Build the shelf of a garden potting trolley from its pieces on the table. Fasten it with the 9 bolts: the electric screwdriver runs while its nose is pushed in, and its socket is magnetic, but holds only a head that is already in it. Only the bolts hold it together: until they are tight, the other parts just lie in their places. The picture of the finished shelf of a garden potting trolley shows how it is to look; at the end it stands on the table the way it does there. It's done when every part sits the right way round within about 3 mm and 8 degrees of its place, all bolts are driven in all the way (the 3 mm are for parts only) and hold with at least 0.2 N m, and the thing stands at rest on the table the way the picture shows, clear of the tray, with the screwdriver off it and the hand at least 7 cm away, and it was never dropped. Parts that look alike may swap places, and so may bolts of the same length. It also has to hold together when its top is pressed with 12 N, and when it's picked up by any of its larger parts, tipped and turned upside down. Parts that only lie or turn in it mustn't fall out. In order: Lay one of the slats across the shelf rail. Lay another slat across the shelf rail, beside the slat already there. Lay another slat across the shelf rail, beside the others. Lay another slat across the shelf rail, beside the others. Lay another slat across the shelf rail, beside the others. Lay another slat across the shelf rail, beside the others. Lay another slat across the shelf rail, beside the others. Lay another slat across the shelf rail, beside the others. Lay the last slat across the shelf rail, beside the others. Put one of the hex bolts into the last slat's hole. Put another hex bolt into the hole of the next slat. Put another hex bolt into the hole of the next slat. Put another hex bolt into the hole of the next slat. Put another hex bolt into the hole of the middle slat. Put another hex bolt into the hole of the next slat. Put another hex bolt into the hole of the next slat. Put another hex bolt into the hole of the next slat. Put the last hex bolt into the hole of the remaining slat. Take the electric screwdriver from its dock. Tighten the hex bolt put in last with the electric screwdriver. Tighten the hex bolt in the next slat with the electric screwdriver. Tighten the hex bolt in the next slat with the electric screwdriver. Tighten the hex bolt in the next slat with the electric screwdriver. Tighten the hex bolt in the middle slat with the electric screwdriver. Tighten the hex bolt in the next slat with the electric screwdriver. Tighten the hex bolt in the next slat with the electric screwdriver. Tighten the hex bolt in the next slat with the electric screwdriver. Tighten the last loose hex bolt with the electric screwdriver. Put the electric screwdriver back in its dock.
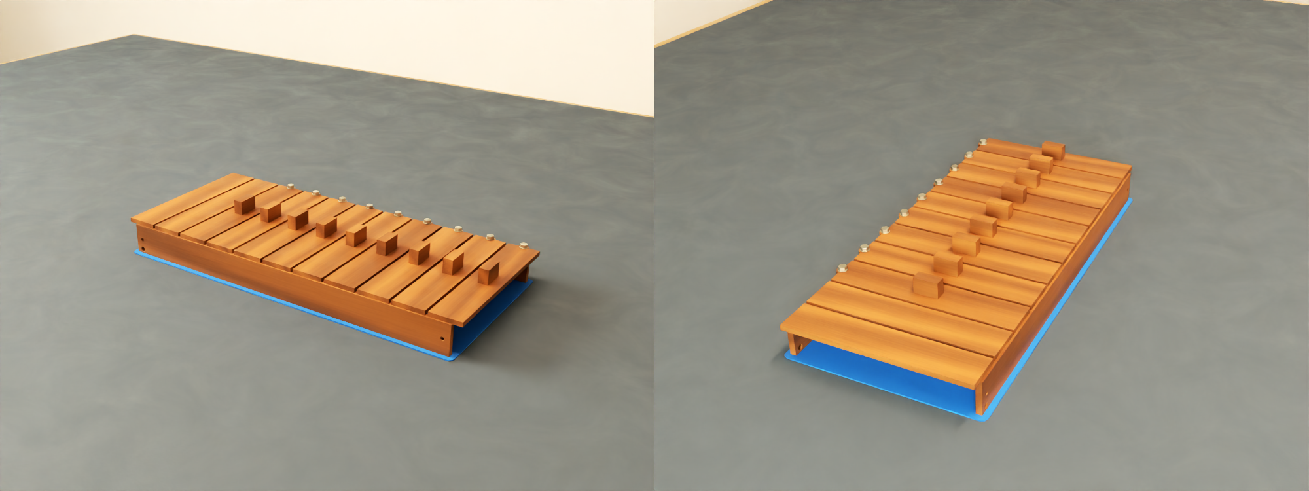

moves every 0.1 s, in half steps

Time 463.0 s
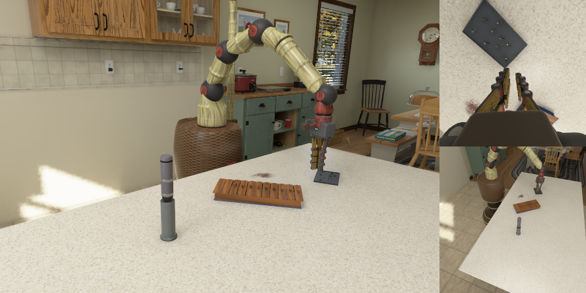C516 R604602541501600499538499408013e547471606

R525498539502438499500
R527500538500438500500
R526498536500440500500
R524500537500440500500
R524502537502440499500
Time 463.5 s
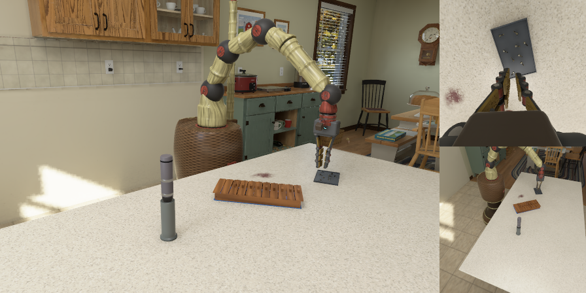C516 R612602550500600500580500441013e551470610

R525504539502440499500
R524508537500440500500
R523510533499442498500
R515512524501452497500
R507508512502468499500
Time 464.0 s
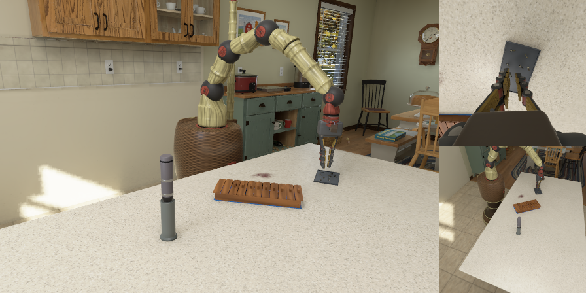C516 R619605560500600500600500492013e554471614

R500506504500484500500
R499504503500494500500
R497502504
R498500501
R498500501
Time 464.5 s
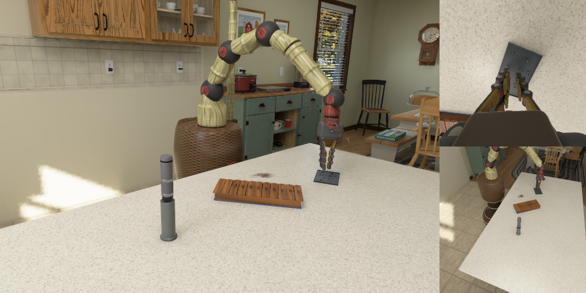C516 R619607561500600500600500500013e555472614

hold
hold
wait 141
R498498496
R498498480500502500500
R501500463500504500500
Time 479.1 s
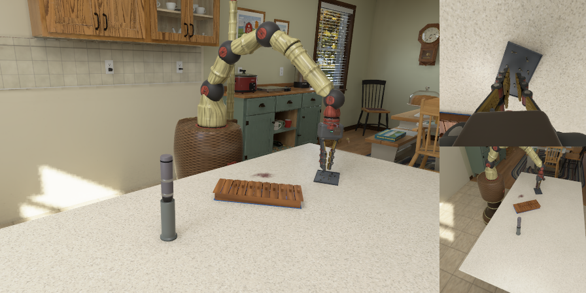C516 R619607560500600500600500500013e556473613

R503508451500506500500
R503516451500506500500
R501516468
R499510485
R498506496
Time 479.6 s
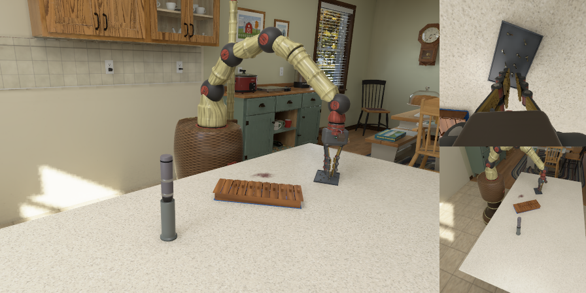C516 R620611550500600501600500496013e557479607

R497504499
R497502499
R496502497
hold
R497498499
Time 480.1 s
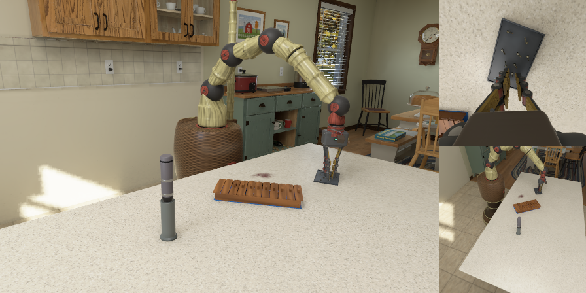C516 R620613549500600500600500496013e558480606

hold
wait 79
R498498501
R497502499
R497504499500498500500
R497506499500496500500
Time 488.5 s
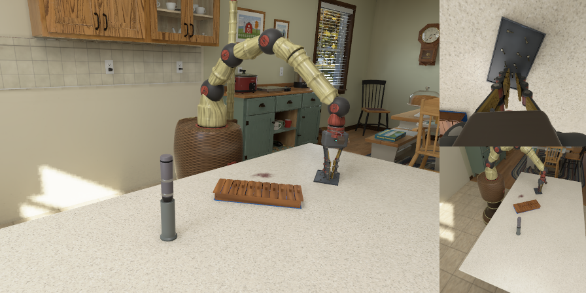C516 R620614549500600500600500497013e558480606

R497506499500496500500
R496506500500496500500
R497504499499496498500
R498504501
R498502501
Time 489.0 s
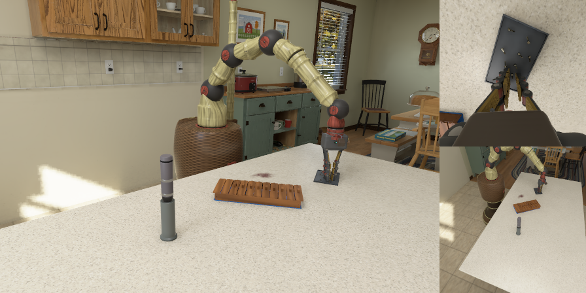C516 R620616549500600500600500500013e558481606

R496500502
R498498501500500500493
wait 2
R497492499
hold
R497498499
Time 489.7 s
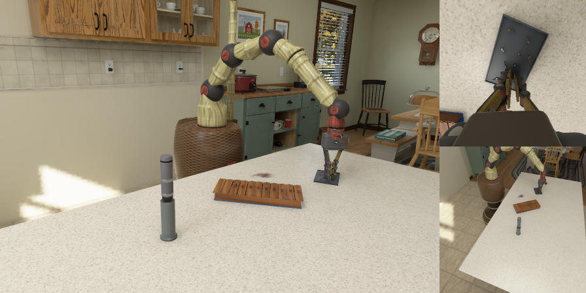C516 R620615549500600500600500500006e558481606

R496502502
hold
R496500502500500500497
hold
hold
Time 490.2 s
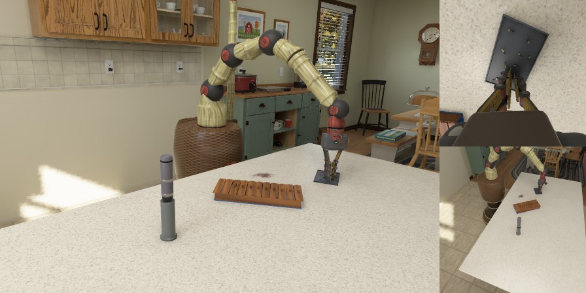C516 R620616549500600500600500500006e558482606

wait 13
R496500502500500500507
hold
hold
hold
hold
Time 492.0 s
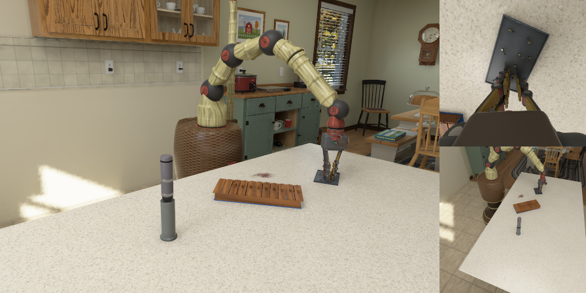C516 R620616549500600500600500500013e559482606

R497488499
R497476499
R499454514
R498440538500502500500
R501442565
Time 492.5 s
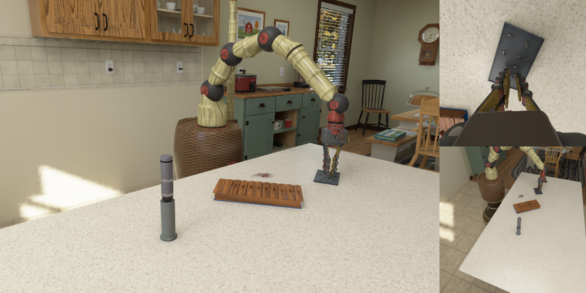C516 R620609552500600500600500499013e556476609

R503458585
R504478587
R501488574
R501494552503498501500
R500496530
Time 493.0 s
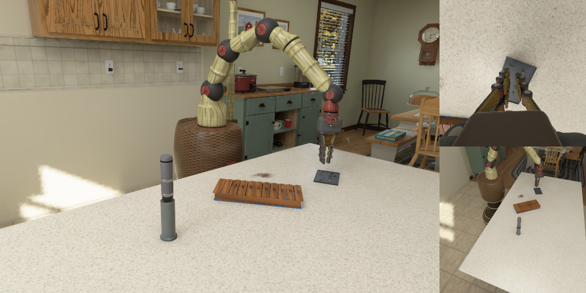C516 R621603571500600499600500499013e555468620

R498498517
R499498510
R499496507
R497496506
hold
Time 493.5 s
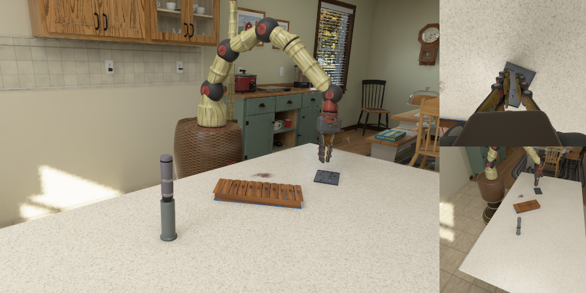C516 R622603574500600500600500500013e555467621

R496496502
R498496501
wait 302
R504500498500496500500
R517506489500488500500
R528518480500482500500
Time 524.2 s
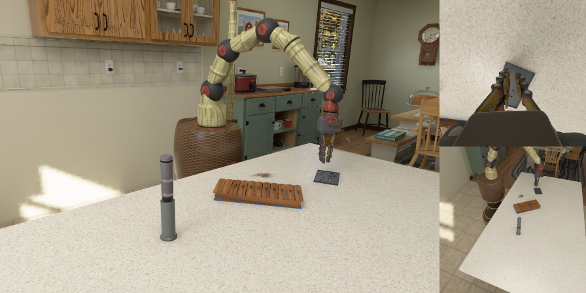C516 R623604573500600500600500503013e556468621

R533530477500478500500
R527534483499476498500
R516524491499480498500
R504512498499488498500
R498504501499494498500
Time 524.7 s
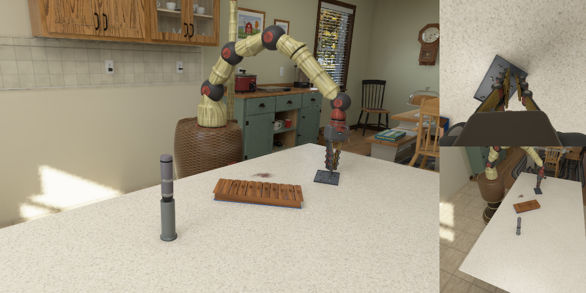C516 R629611570499600500598501520013e562476617

R497504499
hold
R499502498
R498500501
hold
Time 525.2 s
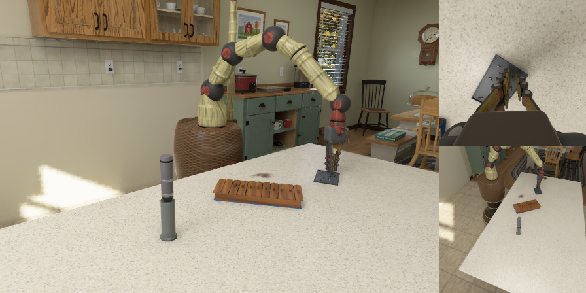C516 R629613570500600500598500521013e562477617

hold
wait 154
R497498499
R497502499
R496504497
R496506500
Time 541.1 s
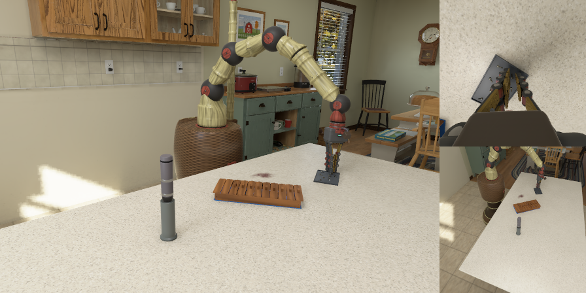C516 R629614569500600500598500521013e562477617

R496506500
R496506500500502500500
R497504499
R498502501
R498502501
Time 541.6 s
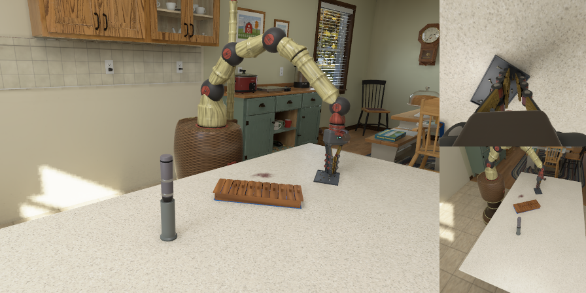C516 R629616569500600500598500520013e563478616

hold
hold
R497496499500500500494
hold
hold
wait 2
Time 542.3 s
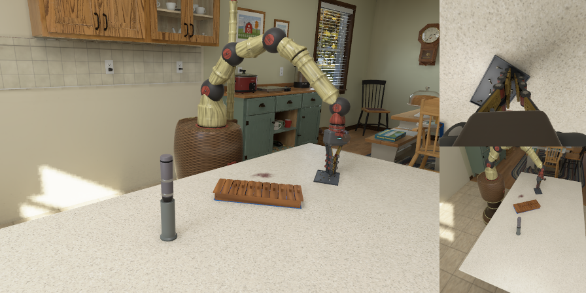C516 R629616569499600500598501520007e563478616

R498496501500500500497
hold
hold
hold
hold
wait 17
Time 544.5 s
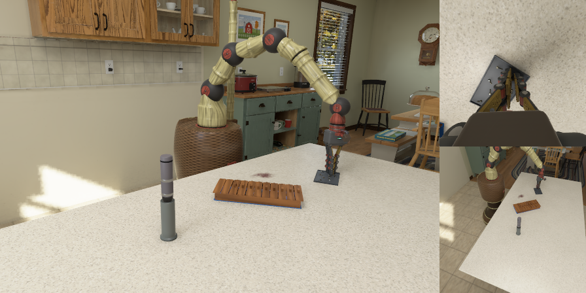C516 R629616569499600500598501520006e563479616

R498488501
R496474500
R486456496499518498500
R470442491500540500500
R452444483500556500500
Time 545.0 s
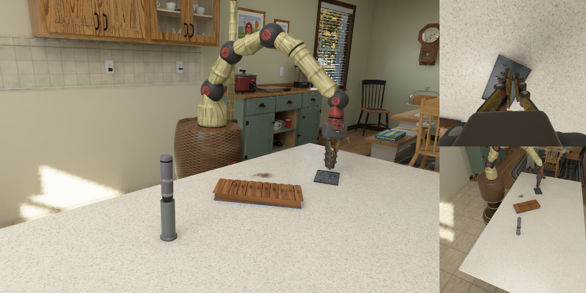C516 R626607568500600500600500503006e560474617

R438456474500562500500
R428474473500564500500
R427482471500564500500
R426486472501564502500
R425490470501564502500
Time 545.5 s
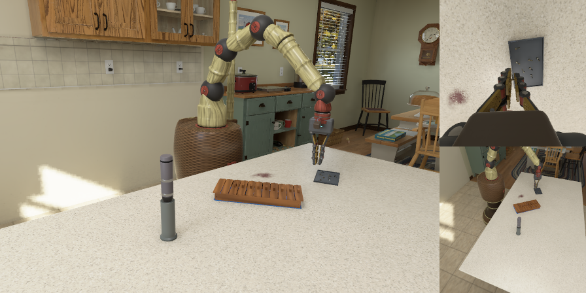C516 R608602561500600500586500449006e549466616

R425494470500564500500
R426496472500564500500
R426496472500564500500
R426496472501562502500
R426498472501562502500
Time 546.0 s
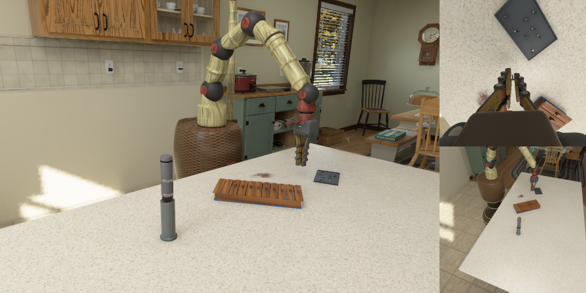C516 R590602553501600501545500411006e539462613

R426498472500564500500
R427496471500564500500
R428496473500564500500
R428496473501562502500
R428496473501562502500
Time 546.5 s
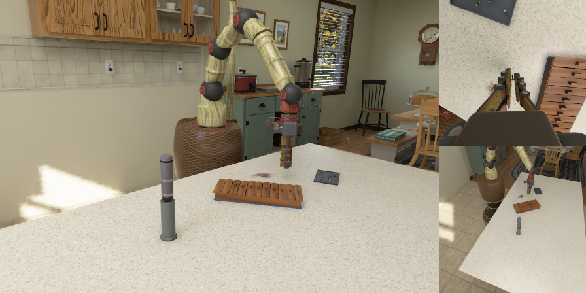C516 R571602546502600501490501400006e530460610

R430496472500564500500
R428498473500564500500
R427498474500564500500
R427496474501564502500
R429496475499564503500
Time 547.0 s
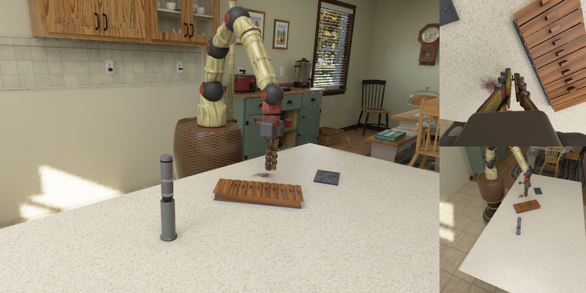C516 R555602539502600500442502418006e521459607

R431496474499562503500
R431498474500562500500
R429498475500562500500
R429500475500564500500
R431502474501564502500
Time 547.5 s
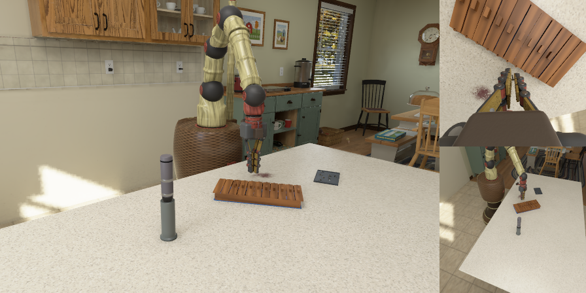C516 R537602532503600500408502461006e513459604

R431504474501564502500
R431504474500562500500
R435508476500558500500
R444514480500554500500
R462516489501540502500
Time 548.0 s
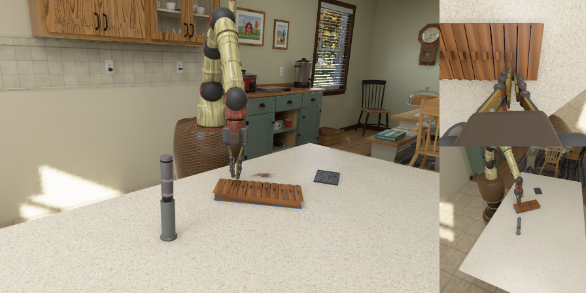C516 R519605525503600500402503518006e505461599

R484512495499524503500
R496506500498510501500
R499504503498504501500
R496502502
R499502503
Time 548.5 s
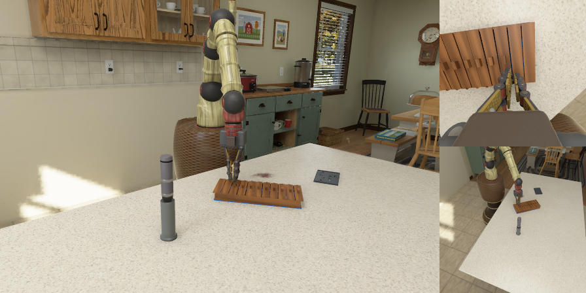C516 R518608524502600499403502525006e505463597

R499500503
hold
R499498503
hold
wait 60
R501498502
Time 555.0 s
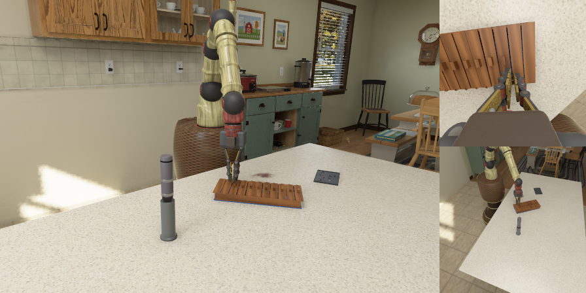C516 R518608524502600499403502525006e505463597

R502498504
R502500504
hold
R499500503
R498500501
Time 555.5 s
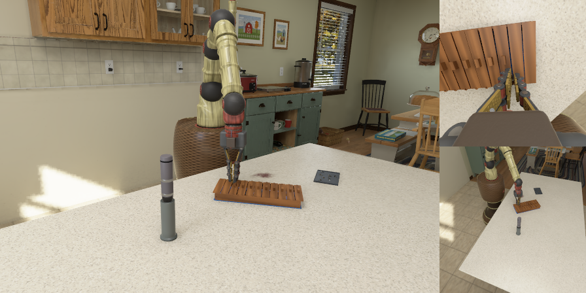C516 R518609525502600499403502525006e505464596

R499502503500502500500
R501500502
R499496503500500500500
R499496503
hold
hold
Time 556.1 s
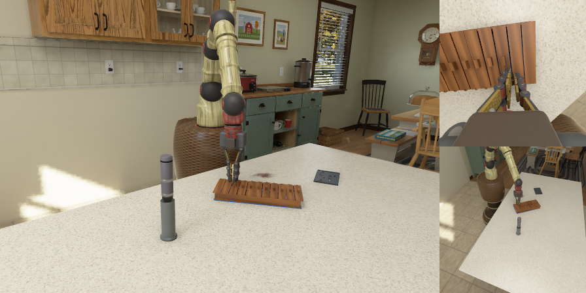C516 R518609524502600499403502525006e505464596

hold
hold
hold
hold
hold
hold
hold
hold
hold
hold
hold
hold
hold
hold
hold
R501496502
R501494502
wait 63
R499496503500500500504
hold
hold
